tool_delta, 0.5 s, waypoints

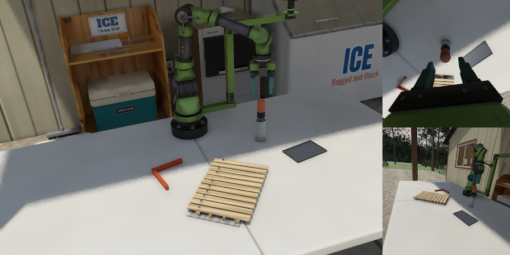R 236 632 1395, 0 100 0, 99 0 -10, 58. Camera 1622, -4 49 87, 100 8 0

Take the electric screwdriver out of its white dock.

R500498517
